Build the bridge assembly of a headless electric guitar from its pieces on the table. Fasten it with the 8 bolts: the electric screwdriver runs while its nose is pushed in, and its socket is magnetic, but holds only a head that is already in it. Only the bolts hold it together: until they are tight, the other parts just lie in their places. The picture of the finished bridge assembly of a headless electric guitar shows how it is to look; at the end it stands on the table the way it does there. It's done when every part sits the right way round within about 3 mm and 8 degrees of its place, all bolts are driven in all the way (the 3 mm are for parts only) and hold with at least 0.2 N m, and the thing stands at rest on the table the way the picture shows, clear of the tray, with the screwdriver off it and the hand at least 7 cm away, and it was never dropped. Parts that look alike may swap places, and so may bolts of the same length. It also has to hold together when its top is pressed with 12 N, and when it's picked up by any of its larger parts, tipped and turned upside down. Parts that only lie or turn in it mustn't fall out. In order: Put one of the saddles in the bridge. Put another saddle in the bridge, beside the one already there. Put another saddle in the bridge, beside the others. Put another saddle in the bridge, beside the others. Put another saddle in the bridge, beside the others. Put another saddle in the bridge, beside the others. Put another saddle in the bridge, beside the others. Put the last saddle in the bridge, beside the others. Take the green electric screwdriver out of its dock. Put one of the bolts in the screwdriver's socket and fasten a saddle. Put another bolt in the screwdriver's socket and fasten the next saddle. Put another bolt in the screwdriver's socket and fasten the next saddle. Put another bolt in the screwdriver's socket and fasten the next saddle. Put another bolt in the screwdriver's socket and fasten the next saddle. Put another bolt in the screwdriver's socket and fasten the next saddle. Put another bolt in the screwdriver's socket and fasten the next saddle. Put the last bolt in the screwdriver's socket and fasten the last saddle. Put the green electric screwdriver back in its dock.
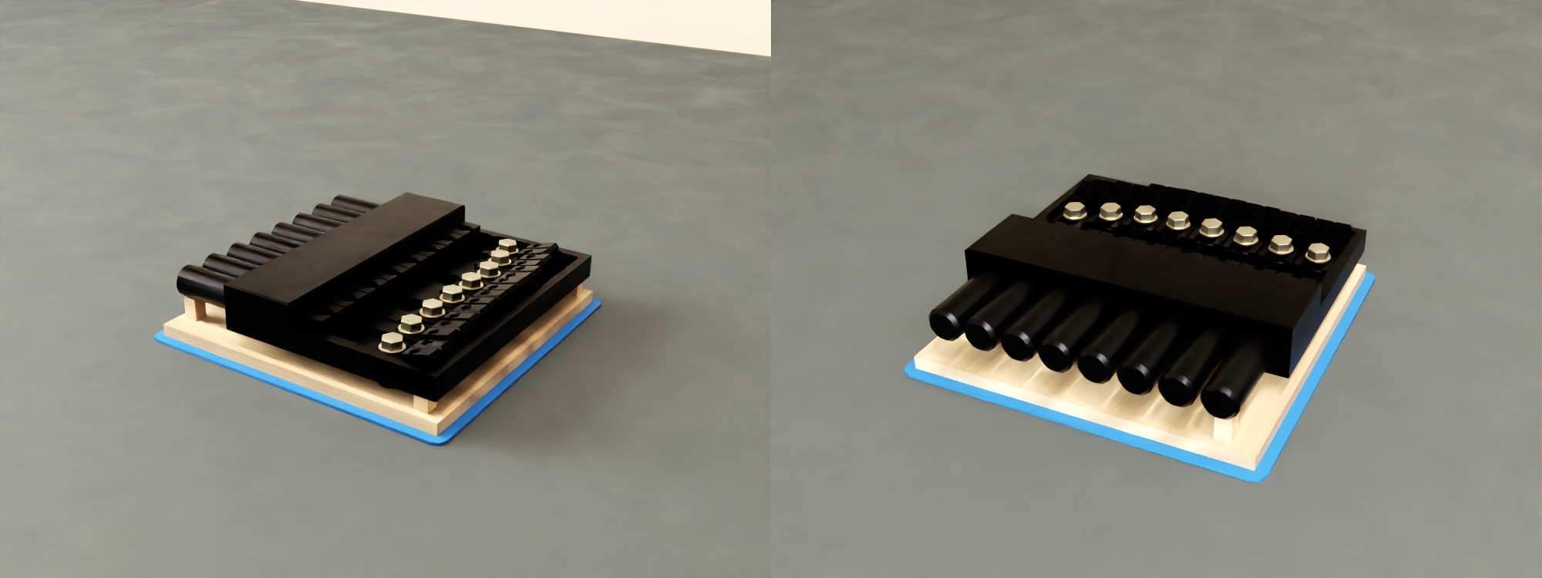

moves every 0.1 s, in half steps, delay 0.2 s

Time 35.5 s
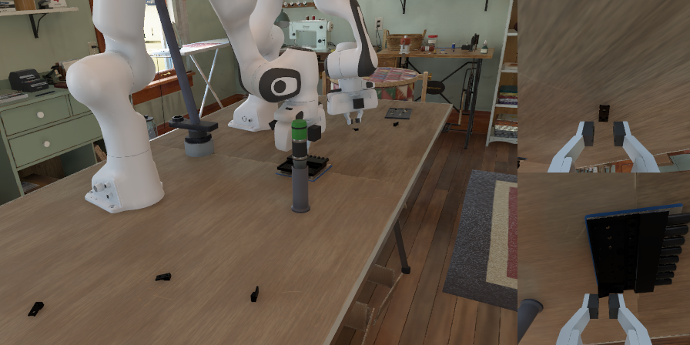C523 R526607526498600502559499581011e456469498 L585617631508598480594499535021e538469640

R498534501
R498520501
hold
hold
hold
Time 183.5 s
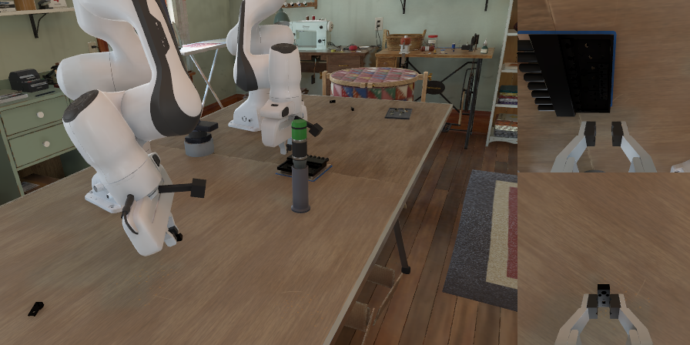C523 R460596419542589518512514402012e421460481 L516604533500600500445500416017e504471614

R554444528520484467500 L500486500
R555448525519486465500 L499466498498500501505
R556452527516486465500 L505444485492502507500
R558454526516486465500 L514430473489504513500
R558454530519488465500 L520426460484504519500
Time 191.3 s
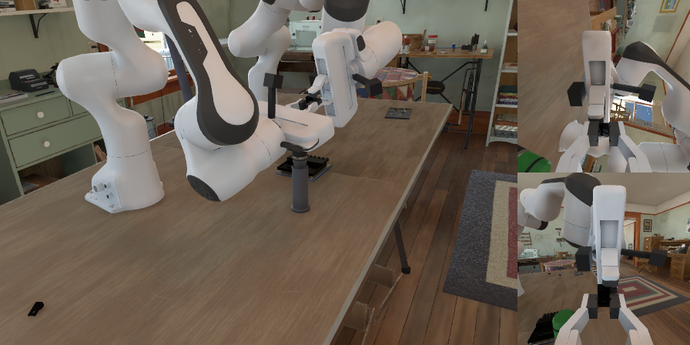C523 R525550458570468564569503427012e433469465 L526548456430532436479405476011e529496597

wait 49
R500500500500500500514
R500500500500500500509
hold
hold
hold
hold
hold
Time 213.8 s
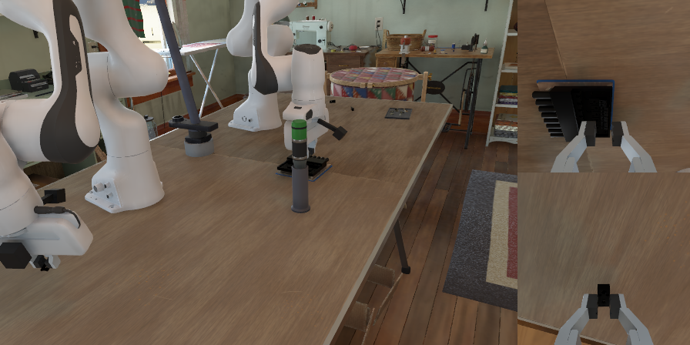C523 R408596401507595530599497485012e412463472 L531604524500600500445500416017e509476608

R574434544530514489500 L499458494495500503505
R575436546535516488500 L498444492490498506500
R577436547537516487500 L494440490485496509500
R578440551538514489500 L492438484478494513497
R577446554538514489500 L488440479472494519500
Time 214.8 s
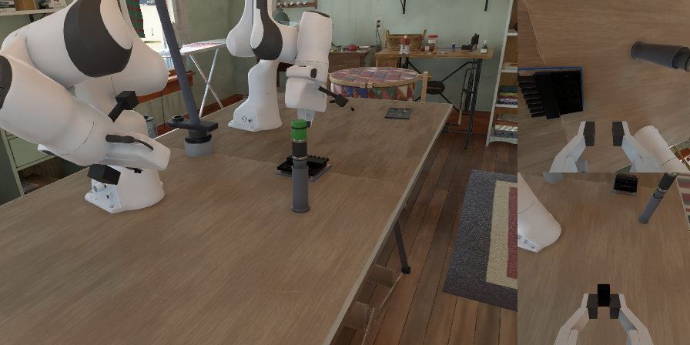C523 R448564427534562571591499458012e415459483 L527579517481593467456462419019e510466625

R581452554540510492500 L485446464470494523500
R581452556540510492500 L480446463470494523500
R579454557540510492500 L479446466471494525500
R580460559540508492500 L479444466471494525500
R578464560538506493500 L482446466471494525500
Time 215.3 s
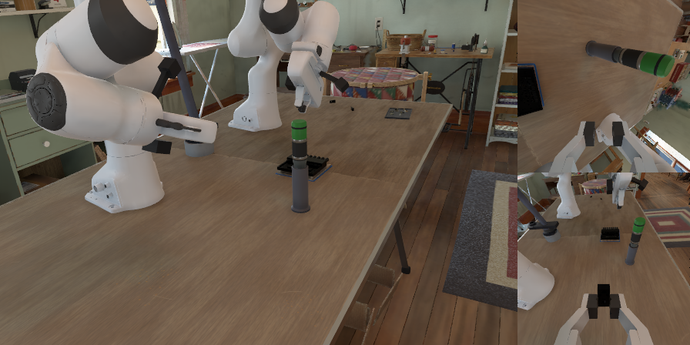C523 R470551441544532584586510451012e418459484 L523564509466574442471433432019e511464628

R578468563534506494500 L477450462471496525500
R574472560530506496500 L477452462472496527500
R569478561526504496500 L475452459472496527500
R562486556523502495500 L478452460472496527500
R551494553519502496500 L474456457471498525500
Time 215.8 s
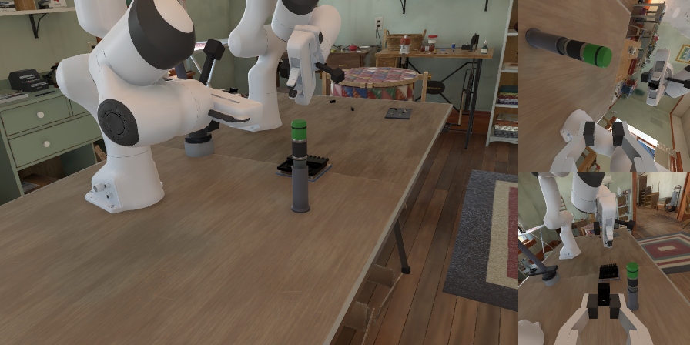C523 R490542457549504587585521451012e421459485 L517551499456547423492413452019e512464628

R541500548513502499500 L473462455472500524500
R531502540509502499500 L473468456474500523500
R521504527504502500500 L475474454479498520500
R510504513 L473482451485500514500
L472488449492500510500
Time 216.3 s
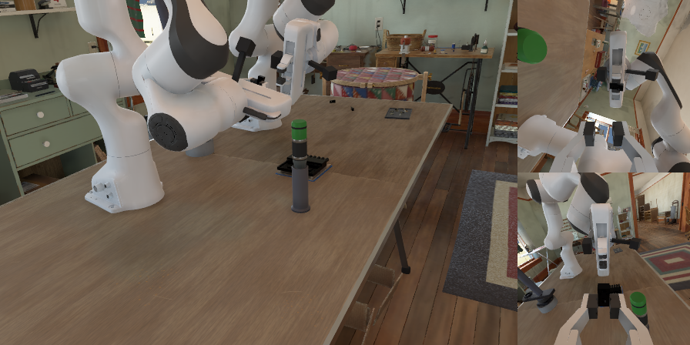C523 R501541470550492586585525453012e424459487 L510540487450516415513404475019e515467623

L474496453496500505500
R500500500 L478500464
L489504481
hold
hold
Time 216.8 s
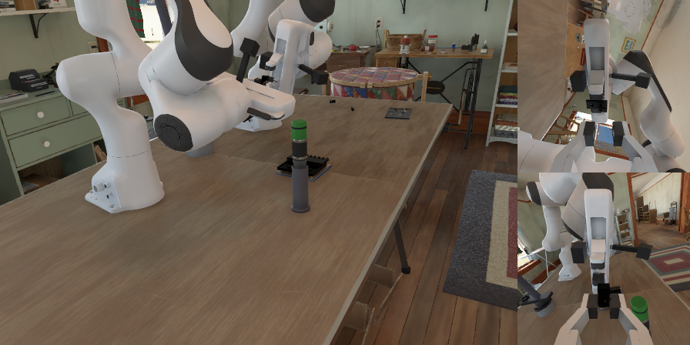C523 R502541471550492586585525453012e424459487 L503538475449508414518404481019e516472615

hold
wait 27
L499500494497498502500
L497502488493496504500
L494504487493498504500
L495502491
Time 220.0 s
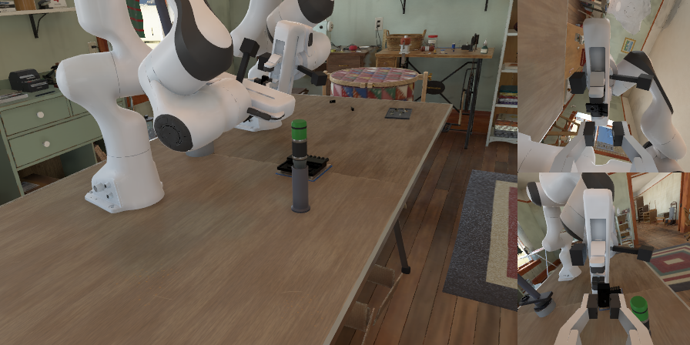C523 R502541471550492586585525453012e424459487 L503538474450506413519403482019e517473614

L496502493
L497500495
L496500498
L496500498
hold
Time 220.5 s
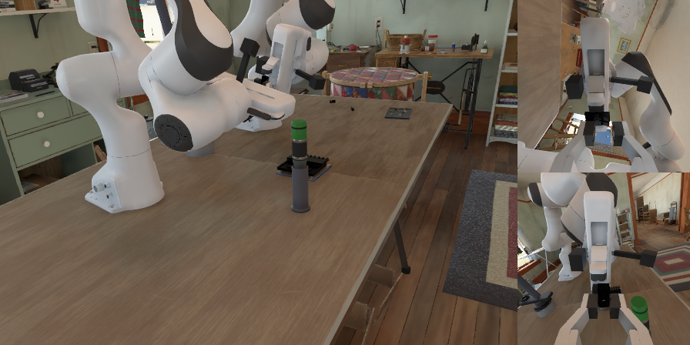C523 R502541471550492586585525453012e424459487 L502539472451503413520403485019e517474613

L499500498
hold
L501500497
hold
hold
hold
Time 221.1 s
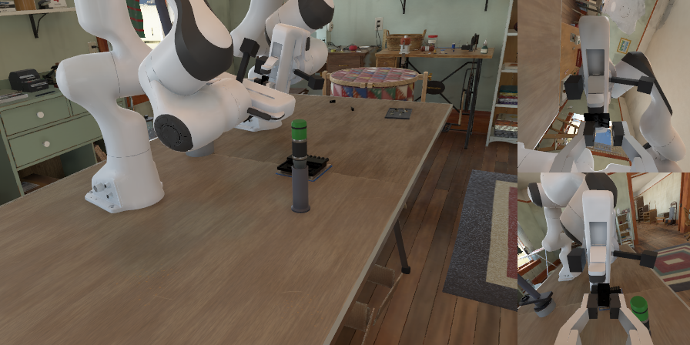C523 R502541471550492586585525453012e424459487 L502539471451503413520403485019e517475612

L500500500500500500489
hold
hold
hold
hold
L500500500500500500496
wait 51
R500500500500500500514
R500500500500500500509
hold
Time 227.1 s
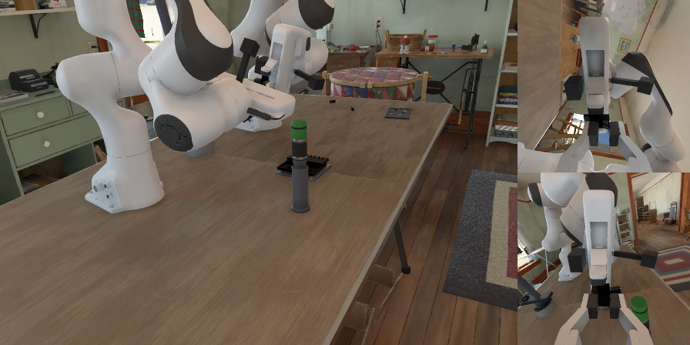C523 R502541471550492586585525453012e424459487 L502539471451503413520403485011e517475612

hold
hold
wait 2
R494502490 L505500509
R485504472 L512500523502500499500
R474506450 L520504541504500495500
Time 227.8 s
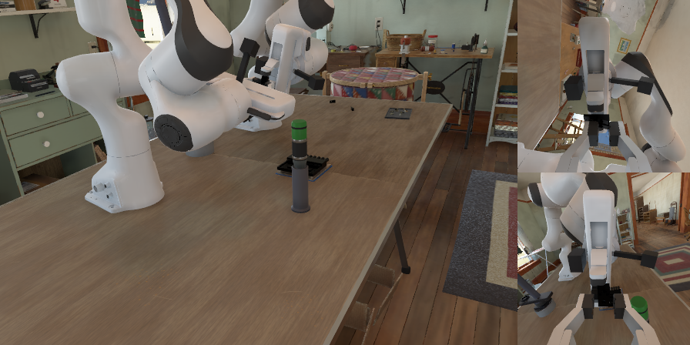C523 R501541469550492586585525453021e424459486 L502539473451504413520403484011e517475613

R464508437 L522512557509500492500
R464508437 L525524564515502486500
R471506448 L520532565522502482500
R482504466 L520538560528502476500
R493502485 L514544557529504475500
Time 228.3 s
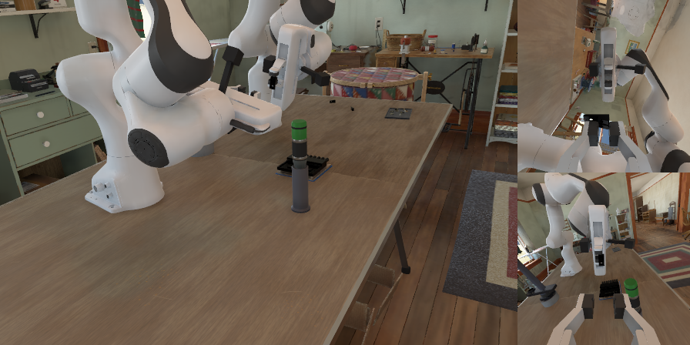C523 R493543455550492586584525453021e424462478 L508544488452521415509405472011e515468622

L513548556531504474500
L511552557531504474500
L510552555531504474500
L509556550531504474500
L507556550531504474500
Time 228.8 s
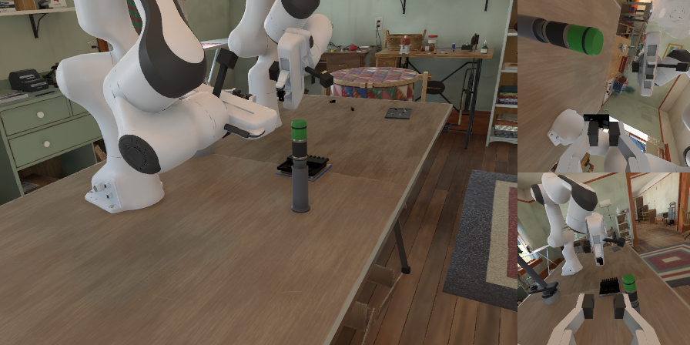C523 R493543454550492586585525453021e424462476 L511556502457550425489415449011e510464628

L503558552529504475500
L502558550529506475500
L503560547532506476500
L502560546532506476500
L502562546530506477500
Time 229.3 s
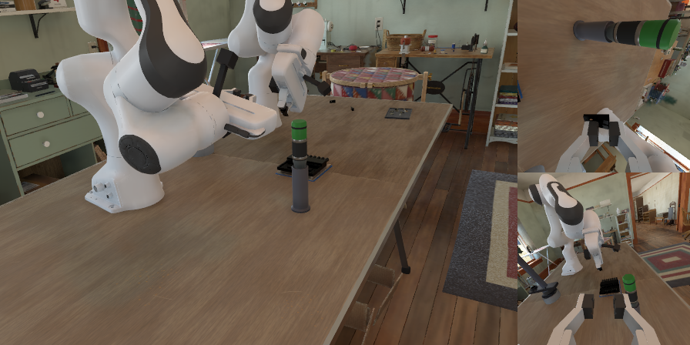C523 R493543454550492586585525453021e424462476 L513571515468577445469437429011e508463629

L504562545530506477500
L503562543530508477500
L500560539530508477500
L500560535531508479500
L503564531530508480500
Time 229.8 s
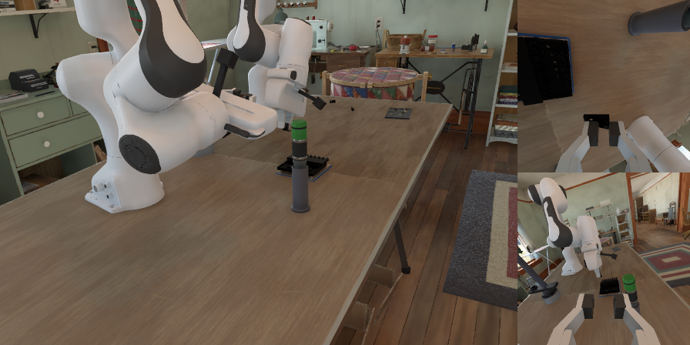C523 R493543454550492586585525453021e424462476 L514587527484594471454467417011e507465625

L506568529531508481500
L505570527527506483500
L502568522521506488500
L498562515514504492500
L496552509e488526465
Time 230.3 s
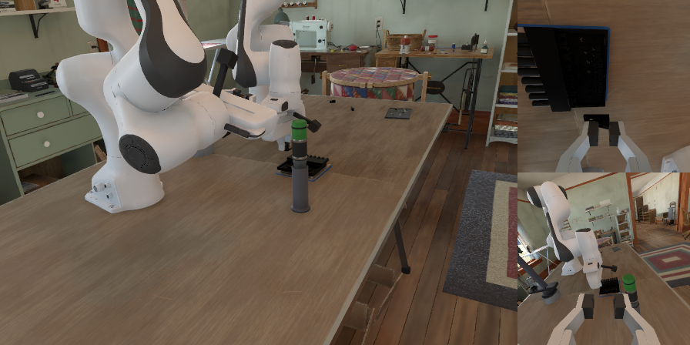C523 R493543454550492586585525453021e424462476 L514605534498600497446497416011e505471614

L497532502
L497514502
hold
hold
hold
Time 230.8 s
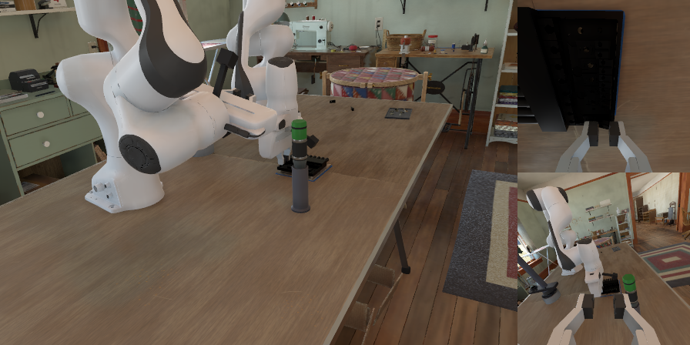C523 R493543454550492586585525453021e424462476 L514613535499600500445500416011e503475609

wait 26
L501500497
L500500496501500497500
L501502497
L499504498
L500506500
L500508500
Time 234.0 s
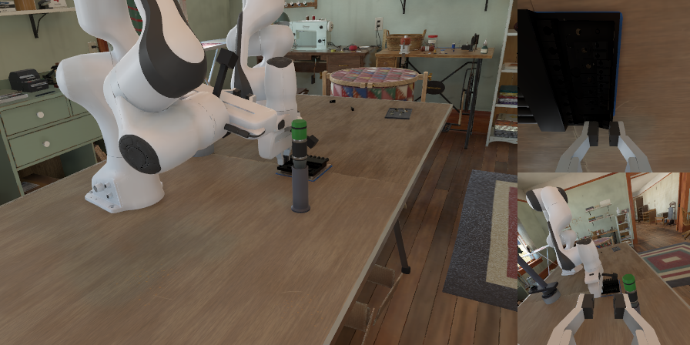C523 R493543454550492586585525453021e424462476 L514613535501600500445501416011e503476608

hold
L500506500
L502504499
L502506499
hold
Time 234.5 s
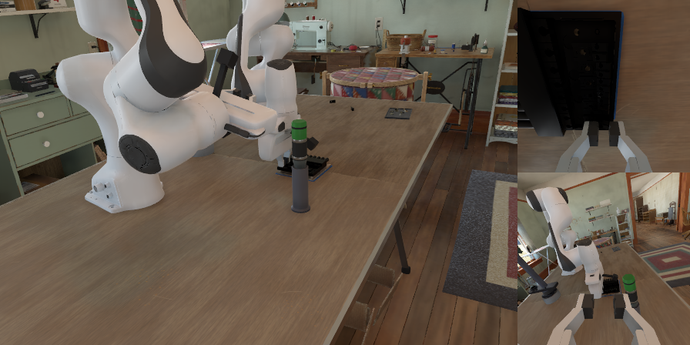C523 R493543454550492586585525453021e424462476 L514615535501600500445501416011e503477607

L500502500
L500502500
L500504500
L500504500
hold
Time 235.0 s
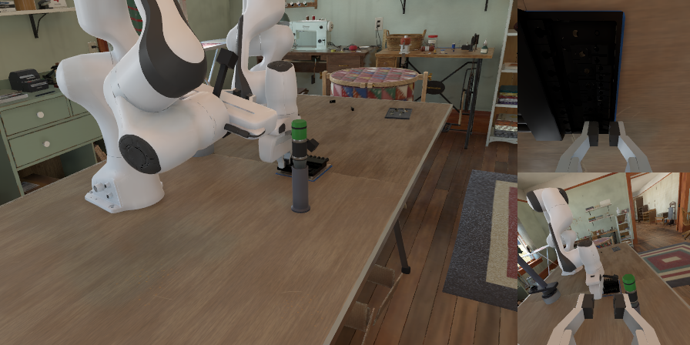C523 R493543454550492586585525453021e424462476 L514616535501600500445501416011e503477607

L500502500
hold
hold
hold
Le513502499
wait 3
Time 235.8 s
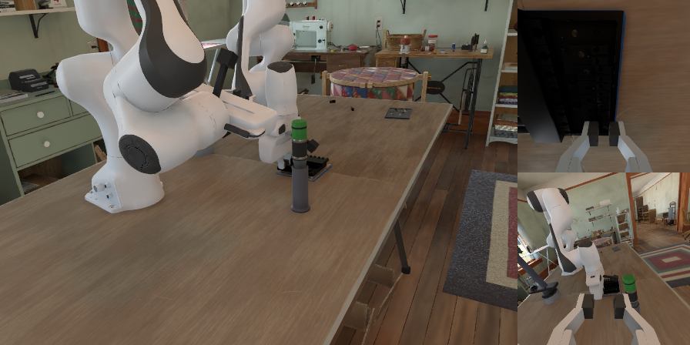C523 R493543454550492586585525453021e424462476 L514616535501600500445501416011e505477607

hold
L500500500
L500498500
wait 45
L500500500500500500514
L500500500500500500506
hold
hold
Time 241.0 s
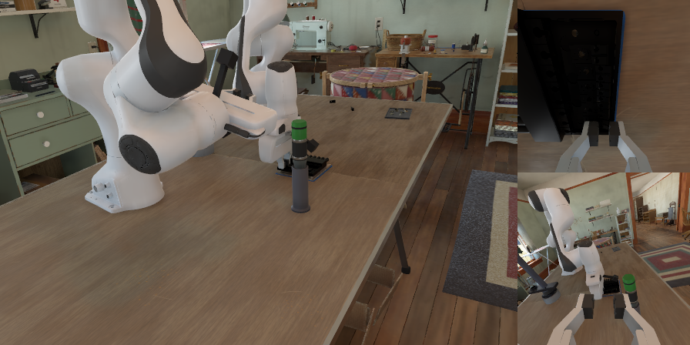C523 R493543454550492586585525453021e424462476 L514616535501600500445501416012e505477607

L500498500
L498490501
L498480501
L500468500
L500462500
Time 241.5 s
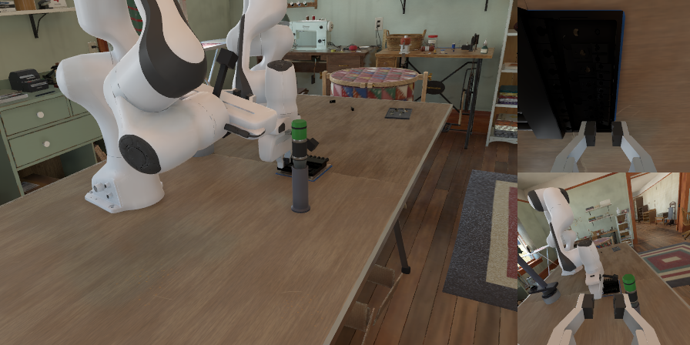C523 R493543454550492586585525453021e424462476 L514613535501600500445500416017e504476608

L499458498
L499464498
L502480499
L500494500
hold
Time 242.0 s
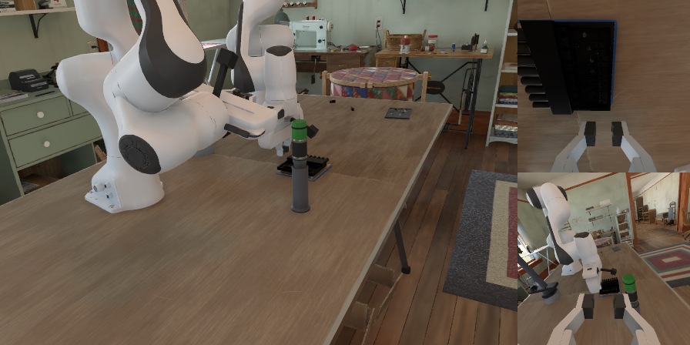C523 R493543454550492586585525453021e424462476 L514604534501600500445500416017e504471614

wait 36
L500498500
L505480501
L513458502500502500515
L532440511
L552438525
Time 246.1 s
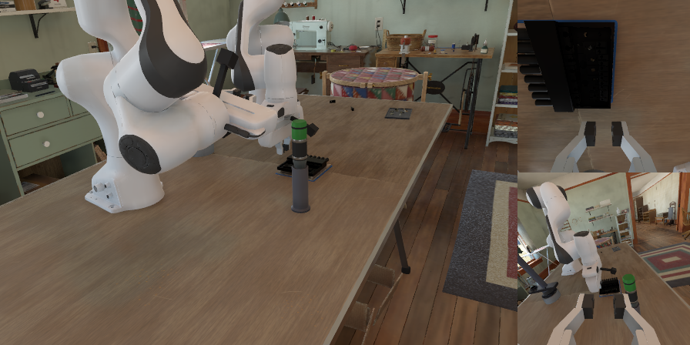C523 R493543454550492586585525453021e424462476 L514602535501600500445501416017e504469617

L573444540501502502500
L583456548
L590464556503502501500
L588466561503504501500
L584472566503506501500
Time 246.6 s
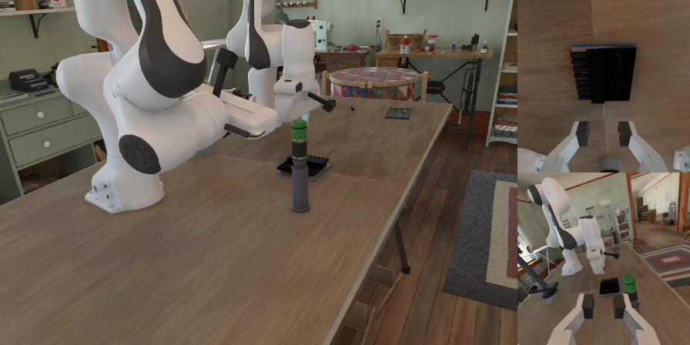C523 R493543454550492586585525453021e424462476 L531588543500600500443500418032e508462632

L579478569504506502500
L575482574505506501500
L575482578504506500500
L574484579503508501500
L571490583504508502500
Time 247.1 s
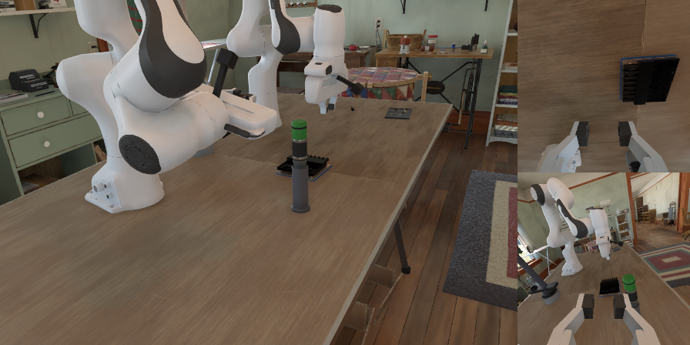C523 R493543454550492586585525453021e424462476 L553581562499600503438502421032e510458644

L566492586505508501500
L564492590505510501500
L558492596505512501500
L556494600505512501500
L550498598505512501500
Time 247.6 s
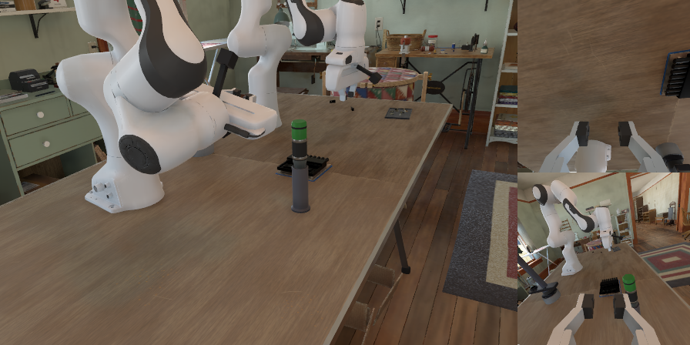C523 R493543454550492586585525453021e424462476 L571578585498600506431503427032e510457655

L546504599505512501500
L541506599505514501500
L539506600505514504500e501500532
L536506602505514504500
L532508602507516503500
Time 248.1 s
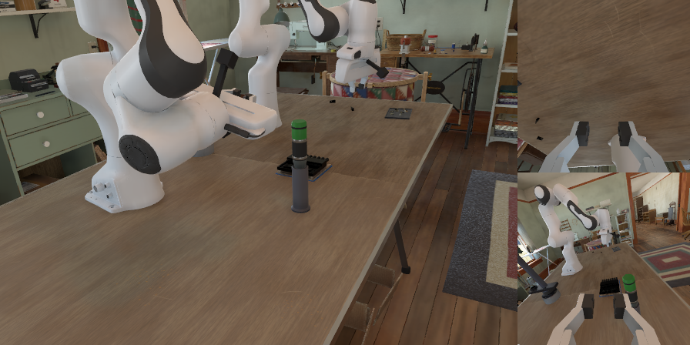C523 R493543454550492586585525453021e424462476 L584578612497599511422505437032e510457664

L527510603507516503500
L525510604507514503500
L520510607507512503500
L517510609507512503500
L510514606505512504500
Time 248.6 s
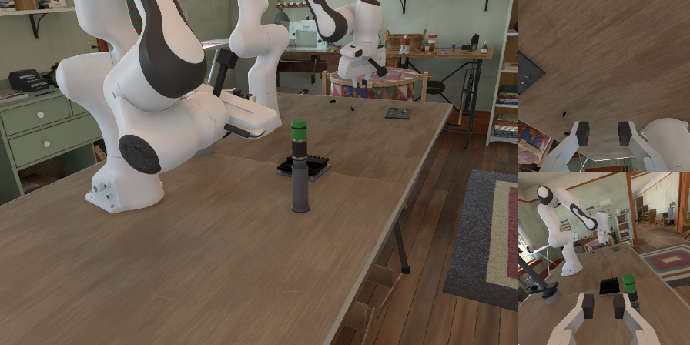C523 R493543454550492586585525453021e424462476 L592581640495599516414504450032e509457670

L504518603505512504500
L503520606505512501500
L502522608505510501500
L500524608504508502500
L496526605504508502500
